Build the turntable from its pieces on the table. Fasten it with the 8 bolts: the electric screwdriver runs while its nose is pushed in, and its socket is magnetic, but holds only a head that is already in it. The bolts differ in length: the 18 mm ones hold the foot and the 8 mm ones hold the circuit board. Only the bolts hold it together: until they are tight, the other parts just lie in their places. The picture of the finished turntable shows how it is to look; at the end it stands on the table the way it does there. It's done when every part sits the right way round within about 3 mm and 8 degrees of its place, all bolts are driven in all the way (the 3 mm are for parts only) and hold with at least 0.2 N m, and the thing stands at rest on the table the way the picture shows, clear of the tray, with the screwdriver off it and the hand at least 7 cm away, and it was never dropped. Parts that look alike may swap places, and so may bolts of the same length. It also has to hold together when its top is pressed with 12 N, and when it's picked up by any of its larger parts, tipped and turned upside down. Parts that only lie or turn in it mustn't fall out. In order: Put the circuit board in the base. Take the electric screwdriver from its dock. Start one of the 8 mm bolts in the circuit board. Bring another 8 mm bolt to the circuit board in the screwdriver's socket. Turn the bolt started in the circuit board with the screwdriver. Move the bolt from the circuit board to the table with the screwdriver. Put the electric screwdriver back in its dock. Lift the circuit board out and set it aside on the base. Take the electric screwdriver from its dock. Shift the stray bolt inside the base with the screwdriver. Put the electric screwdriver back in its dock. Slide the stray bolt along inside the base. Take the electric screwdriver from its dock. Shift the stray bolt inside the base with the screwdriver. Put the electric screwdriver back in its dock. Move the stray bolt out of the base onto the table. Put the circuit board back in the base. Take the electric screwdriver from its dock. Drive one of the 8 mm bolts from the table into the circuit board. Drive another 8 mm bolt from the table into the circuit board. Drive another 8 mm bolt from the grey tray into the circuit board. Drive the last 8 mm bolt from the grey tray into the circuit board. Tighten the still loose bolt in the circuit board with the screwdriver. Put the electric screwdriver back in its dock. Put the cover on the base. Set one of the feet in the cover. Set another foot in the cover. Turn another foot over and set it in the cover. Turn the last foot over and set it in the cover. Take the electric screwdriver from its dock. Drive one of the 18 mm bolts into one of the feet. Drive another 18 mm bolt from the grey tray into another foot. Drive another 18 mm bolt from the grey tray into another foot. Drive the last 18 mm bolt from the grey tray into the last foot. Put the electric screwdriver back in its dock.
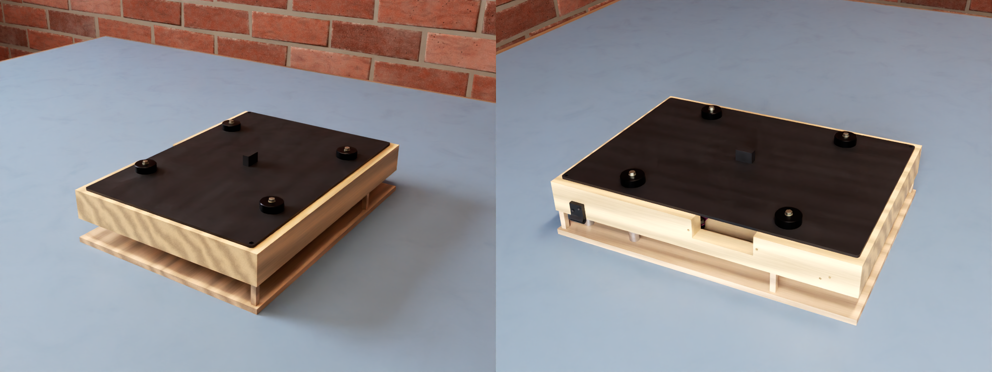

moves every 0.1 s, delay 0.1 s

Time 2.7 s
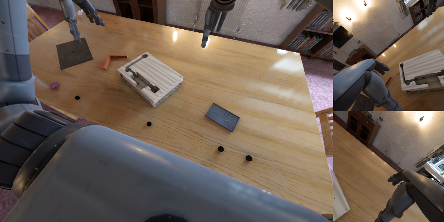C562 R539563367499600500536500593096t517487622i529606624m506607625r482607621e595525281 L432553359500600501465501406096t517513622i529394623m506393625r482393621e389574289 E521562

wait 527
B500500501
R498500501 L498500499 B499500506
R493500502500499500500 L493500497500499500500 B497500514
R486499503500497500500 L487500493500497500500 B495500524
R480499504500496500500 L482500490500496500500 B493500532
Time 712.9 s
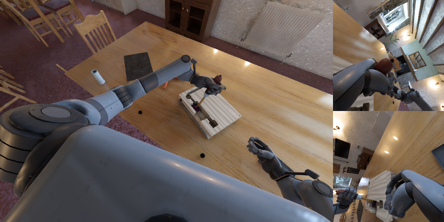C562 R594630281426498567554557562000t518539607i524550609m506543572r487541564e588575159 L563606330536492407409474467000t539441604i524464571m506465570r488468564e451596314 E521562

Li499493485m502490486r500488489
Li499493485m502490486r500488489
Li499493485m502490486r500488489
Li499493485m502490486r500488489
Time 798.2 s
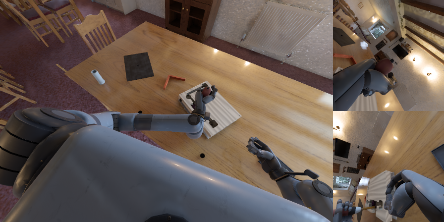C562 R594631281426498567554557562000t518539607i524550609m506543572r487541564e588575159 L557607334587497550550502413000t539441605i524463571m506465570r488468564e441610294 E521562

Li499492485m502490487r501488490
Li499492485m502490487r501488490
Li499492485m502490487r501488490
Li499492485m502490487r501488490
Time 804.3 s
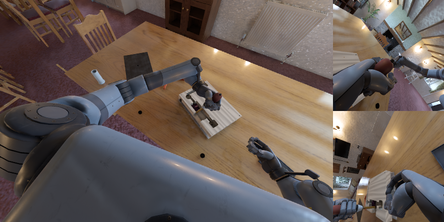C562 R594631281426498567554557562000t518539607i524550609m506543572r487541564e588575159 L551609307488507401403480511000t539441605i524463571m506465570r488468564e453591318 E521562

L497501502i499492486m502490487r501488490
L496501503i499492486m502490487r501488490
L493500505499499497500i499492485m502490487r501488489
L488499507496499493500i499492485m502490487r501488489
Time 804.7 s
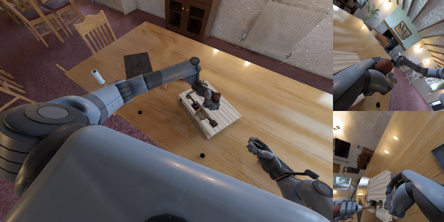C562 R594631281426498567554557562000t518539607i524550609m506543572r487541564e588575159 L549609308488508401402483510000t539441605i524463571m506464570r488468565e452592318 E521562

L485498507494500491500i499492486m502490487r501488489
L485498507494500491500i499492486m502490487r501488489
L488499507494500492500i499492486m502490487r501488489
L490498506494500493500i499492485m502490487r501488489
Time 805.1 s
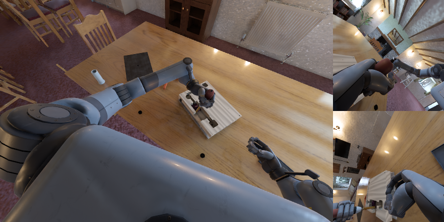C562 R594631281426498567554557562000t518539607i524550609m506543572r487541564e588575159 L543608312489501401401498511000t539441605i524463571m506465570r488468564e451595315 E521562

L494499504496500496500i499492485m502490487r501488489
L498500502i499492485m502490487r501488490
L500500500499500500500i499492486m502490487r501488490
Li499492486m502490487r501488490
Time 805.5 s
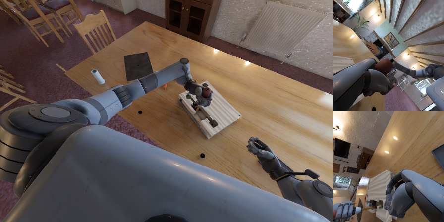C562 R594631281426498567554557562000t518539607i524550609m506543572r487541564e588575159 L542607313489499401401502511000t539441605i524463571m506465570r488468564e451595315 E521562

Li499492486m502490487r501488490
Li499492485m502490487r501488490
Li499492485m502490487r501488490
Li499492485m502490487r501488490
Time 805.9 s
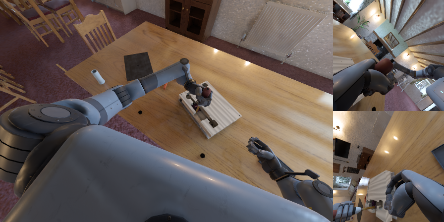C562 R594631281426498567554557562000t518539607i524550609m506543572r487541564e588575159 L542607313489499401401502511000t539441605i524463571m506465570r488468564e451595315 E521562

Li499492486m502490487r501488490
Li499492486m502490487r501488490
L502500500499496500500i499492485m502490487r501488490
L505499500499488500500i499492485m502490487r501488490
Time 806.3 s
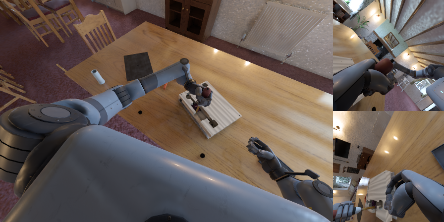C562 R594631281426498567554557562000t518539607i524550609m506543572r487541564e588575159 L542607313491499400400502509000t539441605i524463571m506465570r488468564e450596314 E521562

L507499500499483500500i499492485m502490487r501488490e475508490
L507500500500481499500i499492486m502490487r501488490
L508500501500481499500i499492486m502490487r501488490
L508499501500480499500i499492486m502490487r501488490
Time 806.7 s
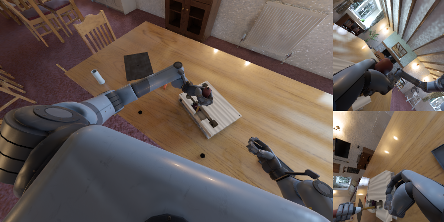C562 R594631281425498567554557562000t518539607i524550609m506543572r487541564e589575159 L546607313518498402402502482000t539441605i524463571m506465570r488468564e439599309 E521562

L508499501500480499500i499492485m502490487r501488490
L507499501500481499500i499492485m502490487r501488490
L507499502500481499500i499492485m502490487r501488490e481504486
L507498503500481499500i499492486m502490487r501488490
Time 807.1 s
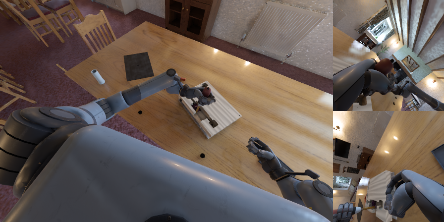C562 R594631281425498567554557562000t518539607i524550609m506543572r487541564e588575159 L550607314543498410410502457000t539441605i524463571m506465570r488468564e431602303 E521562

L507499503500481500500i499492486m502490487r501488490
L507499503500481500500i499492485m502490487r501488490
L507499503501481499500i499492485m502490487r501488490
L507500504501481500500i499492485m502490487r501488490
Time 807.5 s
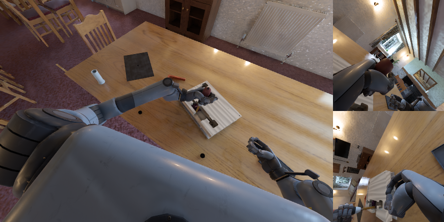C562 R594631281425498567554557562000t518539607i524550609m506543572r487541564e588575159 L554607317570498429429503430000t539441605i524463571m506465570r488468564e423604296 E521562

L506500504501481500500i499492485m502490487r501488490
L506499505500481499500i499492486m502490487r501488490
L506499506500481499500i499492486m502490487r501488490e493472530
L505499506500481499500i499492485m502490487r501488490
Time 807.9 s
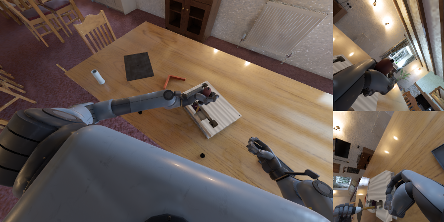C562 R594631281426498567554557562000t518539607i524550609m506543572r487541564e589575159 L557607320587498452452503412000t539441605i524463571m506465570r488468564e418597302 E521562

L504499507500481500500i499492485m502490487r501488490
L504500507501481500500i499492485m502490488r501488490
L504500507501481500500i499492486m502490488r501488490
L503500507500481500500i499492485m502490488r501488490
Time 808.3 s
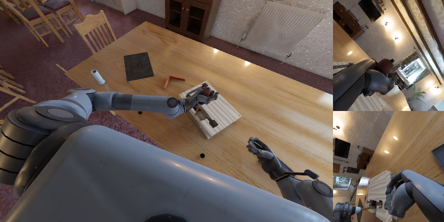C562 R594631281426498567554557562000t518539607i524550609m506543572r487541564e588575159 L558607324598497479479503402000t539441605i524463571m506465570r488468564e421592309 E521562

L503500508500481500500i499492485m502490487r501488490
L502500508501481500500i499492485m502490487r501488490
L502500508501481500500i499492486m502490488r501488490
L501500508500481500500i499492486m502490488r501488490
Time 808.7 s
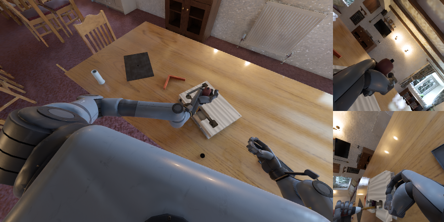C562 R594631281426498567554557562000t518539607i524550609m506543572r487541564e588575159 L559607327600497505505503400000t539441605i524463571m506465570r488468564e425597306 E521562

L500500509500481500500i499492486m502490488r501488490
L499500509501481500500i499492485m502490487r501488490
L498500508501481500500i499493485m502490487r501488490
L498501507501481500500i499493485m502490487r501488490
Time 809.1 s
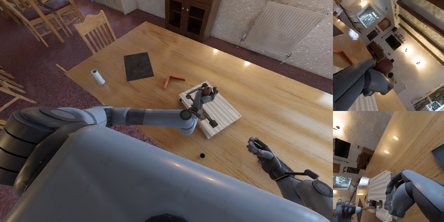C562 R594631281426498567554557562000t518539607i524550609m506543572r487541564e588575159 L558607332594498534534502406000t539441605i524463571m506465570r488469564e433606299 E521562

L498501505501485500500i499492486m502490488r501488490
L499501503i499492486m502490488r501488490
Li499492486m502490488r501488490
Li499492485m502490488r501488490
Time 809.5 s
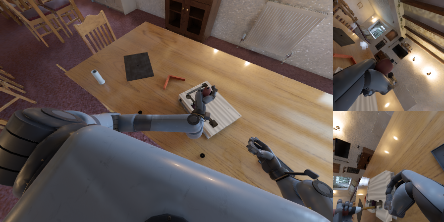C562 R594631281426498567554557562000t518539607i524550609m506543572r487541564e588575159 L557608334587498549549503413000t539441605i524463571m506465570r488468564e440611293 E521562

Li499492485m502490487r501488490
Li499492486m502490487r501488490
Li499492486m502490488r501488490
Li499492486m502490488r501488490
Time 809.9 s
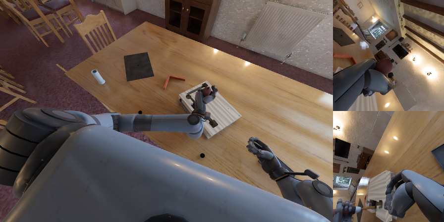C562 R594631281426498567554557562000t518539607i524550609m506543572r487541564e588575159 L557608334587498549549503413000t539441605i524463571m506465570r488468564e441611293 E521562

Li499492485m502490487r501488490
Li499492485m502490487r501488490
Li499492486m502490487r501487490
L500500500i499492486m502490488r501487490
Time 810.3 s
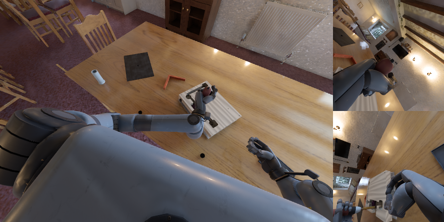C562 R594631281426498567554557562000t518539607i524550609m506543572r487541564e588575159 L557608334587498549549503413000t539441605i524463571m506465570r488468564e441611293 E521562

L500498501i499492486m502490488r501487490
L500496501i499492486m502490487r501488490
L500493500501502500500i499492485m502490487r501488490
L500491499501506500500i499493485m502490487r501488490
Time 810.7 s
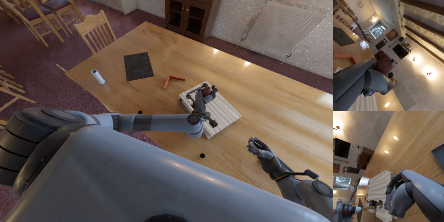C562 R594631281426498567554557562000t518539607i524550609m506543572r487541564e588575159 L557606334587497549549502413000t539441605i524463571m506464570r488468564e440611293 E521562

L501493496501510500500i499492486m502490487r501488490
L501496494500514501500i499492486m502490487r501488490e482487515
L502498492500518501500i499492486m502490487r501488490
L502498491500519501500i499492485m502490487r501488490
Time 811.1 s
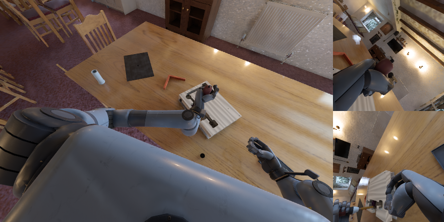C562 R594631281426498567554557562000t518539607i524550609m506543572r487541564e588575159 L558605331595497530530503405000t539441605i524463571m506464570r488468564e433606299 E521562

L501498490500519501500i499492485m502490487r501488490
L500497491500519500500i499492486m502490487r501488490
L499498492500519501500i499492486m502490487r501488490
L498498493500519501500i499492486m502490487r501488490
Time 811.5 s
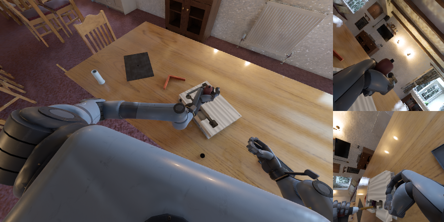C562 R594631281426498567554557562000t518539607i524550609m506543572r487541564e588575159 L559604327600497502502503400000t539441605i524463571m506464570r488468564e425598305 E521562

L498498493500520501500i499492486m502490487r501488490
L498498493500520501500i499492485m502490487r501488490
L498499494501519501500i499492485m502490487r501488490
L498499494501519500500i499492486m502490487r501488490
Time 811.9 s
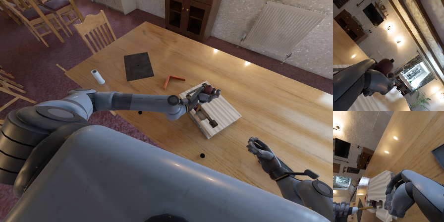C562 R594631281426498567554557562000t518539607i524550609m506543572r487541564e588575159 L558603323596497473473503404000t539441605i524463571m506464570r488468564e420591309 E521562

L497500494500519500500i499492486m502490487r501488490
L497500493500519501500i499492486m502490487r501488490
L497500493501519501500i499492486m502490487r501488490
L495501494501519501500i499492486m502490487r501488490
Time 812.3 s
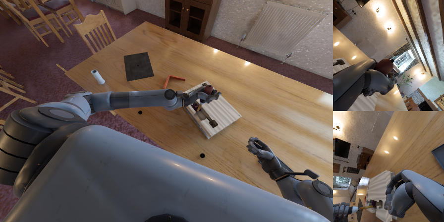C562 R594631281426498567554557562000t518539607i524550609m506543572r487541564e588575159 L557603319584497446446503416000t539441605i524463571m506464570r488468564e419596303 E521562

L493502495500519501500i499492485m502490487r501488490
L493500495500519501500i499492485m502490488r501488490e510507498
L494499495501519501500i499492486m502490488r501488490
L494498496501519500500i499492486m502490488r501488490
